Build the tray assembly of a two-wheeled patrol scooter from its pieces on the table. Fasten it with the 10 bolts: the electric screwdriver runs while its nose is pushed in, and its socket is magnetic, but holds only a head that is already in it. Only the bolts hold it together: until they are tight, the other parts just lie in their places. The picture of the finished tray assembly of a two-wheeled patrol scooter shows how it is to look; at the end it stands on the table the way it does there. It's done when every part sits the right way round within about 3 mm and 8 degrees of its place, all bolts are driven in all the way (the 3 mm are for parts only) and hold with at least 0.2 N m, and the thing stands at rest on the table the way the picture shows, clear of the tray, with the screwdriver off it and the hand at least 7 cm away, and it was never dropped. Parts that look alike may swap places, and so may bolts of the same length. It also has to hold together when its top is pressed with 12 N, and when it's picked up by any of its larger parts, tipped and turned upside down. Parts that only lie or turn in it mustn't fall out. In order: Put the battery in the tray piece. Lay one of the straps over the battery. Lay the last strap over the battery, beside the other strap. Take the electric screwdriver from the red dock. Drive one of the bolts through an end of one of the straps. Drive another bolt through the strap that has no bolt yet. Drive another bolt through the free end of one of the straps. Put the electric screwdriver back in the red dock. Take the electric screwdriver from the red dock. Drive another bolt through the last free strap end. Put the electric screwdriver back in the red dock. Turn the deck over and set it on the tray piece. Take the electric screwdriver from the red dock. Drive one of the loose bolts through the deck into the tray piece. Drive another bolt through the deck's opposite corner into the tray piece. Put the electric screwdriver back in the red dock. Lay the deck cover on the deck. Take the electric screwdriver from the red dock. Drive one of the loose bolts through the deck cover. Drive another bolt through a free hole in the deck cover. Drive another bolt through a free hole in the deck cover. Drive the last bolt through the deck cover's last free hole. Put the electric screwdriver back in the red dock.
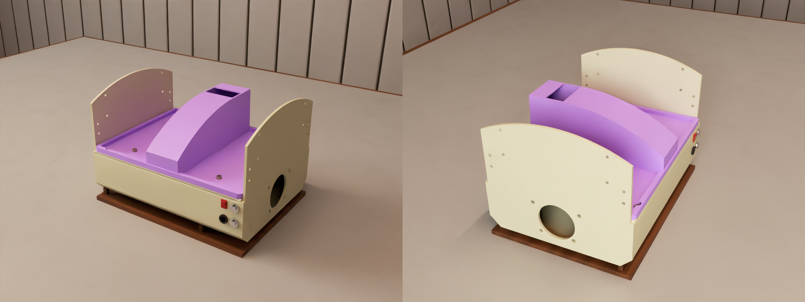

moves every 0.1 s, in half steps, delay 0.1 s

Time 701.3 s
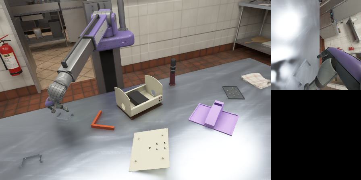C532 R381654463515589542404504527059t515494621i516600620m506537587r491531578l482532570e405601462

hold
hold
hold
hold
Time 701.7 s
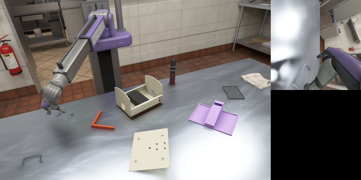C532 R379655462516589542404504527059t515494621i516600620m506537587r491531578l482532570e403601461

hold
hold
hold
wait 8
R501506502
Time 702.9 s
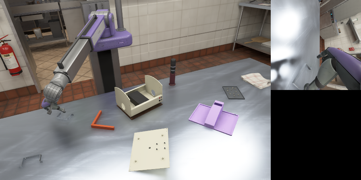C532 R379655462516589542404504527059t515494621i516600620m506537587r491531578l482532570e403601461

R500522500
R500528500
hold
hold
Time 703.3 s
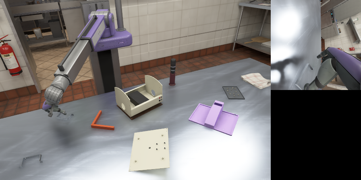C532 R379659462516589543404504527059t515494621i516600620m506537587r491531578l482532570e403605461

R501498502
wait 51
R503504503
R508510506
R515520508500502500500
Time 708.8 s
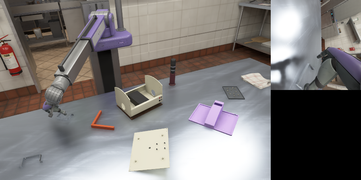C532 R379660462516589542404504527059t515494621i516600620m506537587r491531578l482532570e404606461

R520526510500504500500
R520528510
R518524509
R511518507
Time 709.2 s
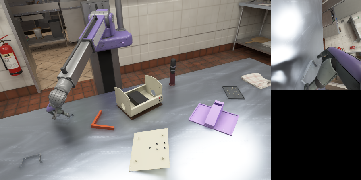C532 R383665464516589542404504529059t515494621i516600620m506537587r491531578l482532570e407611462

R506510506
R501504504
hold
hold
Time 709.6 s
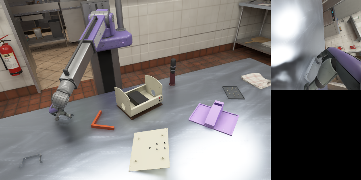C532 R384667465516589542404504529059t515494621i516600620m506537587r491531578l482532570e407612463

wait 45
R501500502
R501502502
R501504502
R501504502
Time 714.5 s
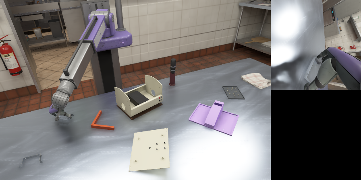C532 R384668465516589542404504529059t515494621i516600620m506537587r491531578l482532570e407613463

R501504502
R500504500
R500506500
R500506500
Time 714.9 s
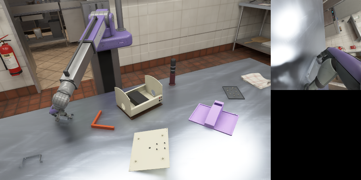C532 R384669465516589542404504529059t515494621i516600620m506537587r491531578l482532570e408614463

hold
R501502502
Rt500500501
R501498502
Rt501500501
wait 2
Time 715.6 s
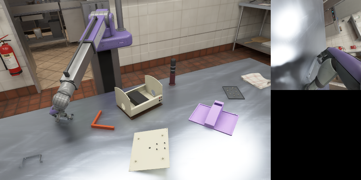C532 R384669465516589542404504529060t514494622i515600620m506537587r491531578l482532570e408614463

Rt501500500i500499500
hold
Rt501501500i500498501
Rt501507501i500492502m500499498r500499498l500500499
Rt501516501i501484503m500498496r500499496l501499496
Rt501522501i501480503m500498496
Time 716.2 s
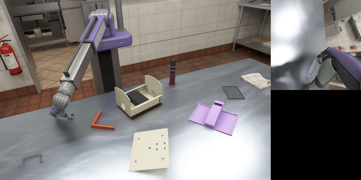C532 R384669465516589542404504529056t514496623i515597621m506536586r491531578l482532570e408614463

Rt501513501i501490502m500498496r500499496l502499496
R498500501t501512499i500488502m500498496r500499496l502500496
Rt501511499i500489502m500498496r500499496l502500496
Rt502516499i501485502m500499496r500499496l501499496
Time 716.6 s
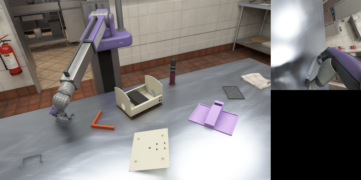C532 R384669464516589542404504529046t514502623i515592622m506534581r491530574l483531565e408614463

R501498502t501518499m501499496r500499496l500499496
Rm501499496r500499496
Rm500499496r500499496l500500498
Rm500499496r500500496l500501498
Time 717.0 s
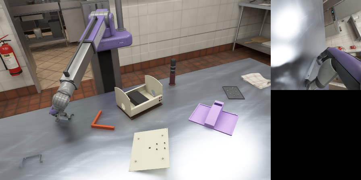C532 R384669465516589542404504529045t515501622i515590622m507532575r492528568l483530559e408614463

Rm500500497r500500496
Rm500500497r500500496
hold
Rm500501498r500500497l501500500
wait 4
R501492502495498497500
R501484504488494496500
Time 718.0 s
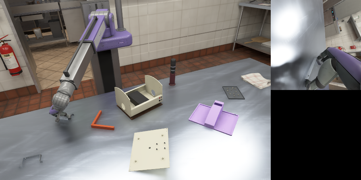C532 R384669465516589542404504529045t515501622i515590622m507533570r492528564l483531556e408613463

R500478506478488493500
R499476509467482490500
R499476509459478486500
R501480508457476485500
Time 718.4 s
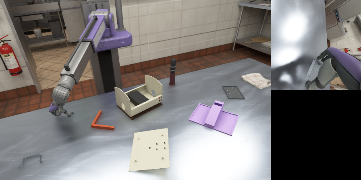C532 R384665465518594528403514518045t514501622i515590622m507533570r492528564l483531556e407605476

R501484508455476486500
R499488509453474486500
R497492510453474486500
R498494511453474486500
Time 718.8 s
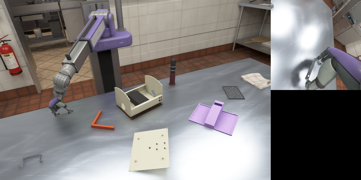C532 R385662465525597503403525495045t514501622i515590622m507533570r492528564l483531556e404600496

R498494511453476486500i500487501
R499496511454476484500
R499498509454474484500
R497500510452474484500
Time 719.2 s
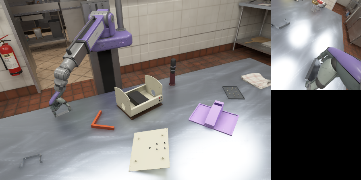C532 R385661466536591479409529470045t514501622i515590622m507533570r492528564l483531556e398602514

R495500510453474486500
R494500508455476486500
R494502508454476484500
R494504508454476484500
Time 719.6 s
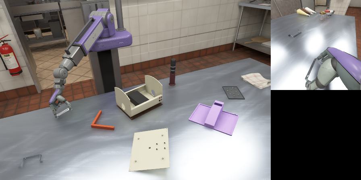C532 R385661468550577460419524446045t514501622i515590622m507533570r492528564l483531556e389610528

R494506506454476484500
R495506504455476486500i501488501
R495506504455476486500
R497506503462480488500
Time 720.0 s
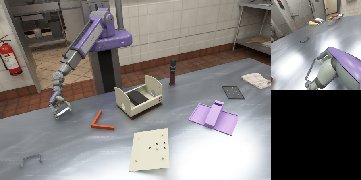C532 R384661469564558450432512428045t514502622i515589622m507533570r492528564l483531556e380622535

R496506501473486490500
R498506501484492495500
hold
R500502500497498499500
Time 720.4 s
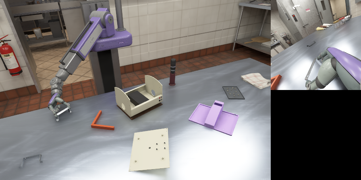C532 R384662469571547447439503421045t514502622i515589622m507533570r492528564l483531556e376629536

R500500500
hold
hold
hold
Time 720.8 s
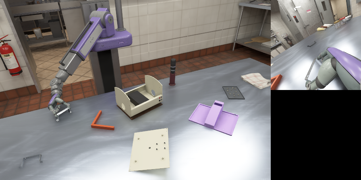C532 R384662469571546447439503421045t514502622i516589622m507533570r492528564l483531556e376629536

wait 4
R500502500
R500506500i500488501
R500508500
R500498500
hold
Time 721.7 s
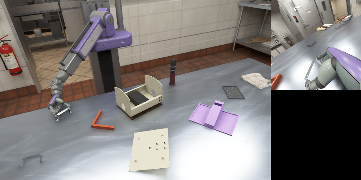C532 R384663469571546447439503421045t515502622i516590622m507533570r492528564l483531556e376630536

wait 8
Rt500508500i500493501r500500499
Rt500499500i500499500r500500501l500500501
Ri500501500r499500500l499500500
Rt500499500r500500499l500500499
Rt500499500i500501500r500500499l501500500
